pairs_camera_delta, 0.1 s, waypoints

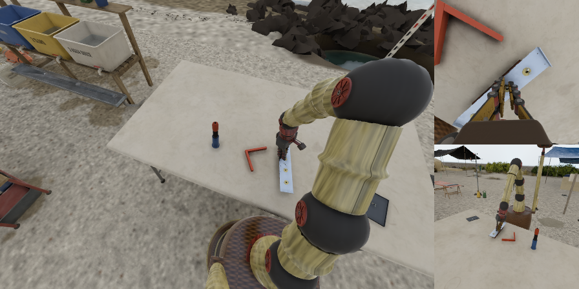R 358 57 887, 22 57 79, 76 -61 23, 9. Base. Camera 852, 0 -53 -85

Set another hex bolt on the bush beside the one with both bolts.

position x=-1 y=-1 z=+0 grip=+1 | base forward=+0 left=-1 turn_left=+0.0
